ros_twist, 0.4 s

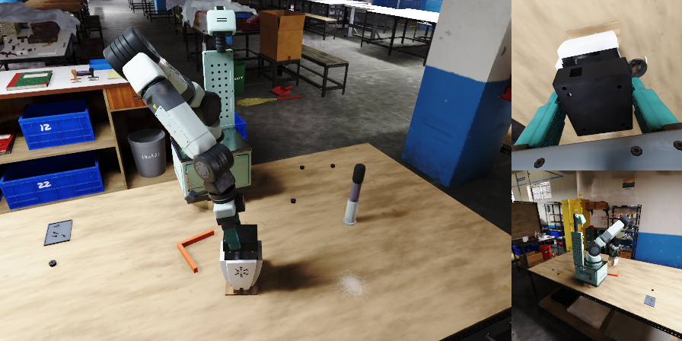R 444 -60 182, 8 19 -98, -93 36 -1, 75. Camera 1102 -277 797, -79 33 -52, 38 93 1

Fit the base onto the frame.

twist: {linear: {x: 0.000, y: 0.000, z: -0.007}, angular: {x: 0.00, y: 0.00, z: 0.00}}
gripper: {position: 0.065}
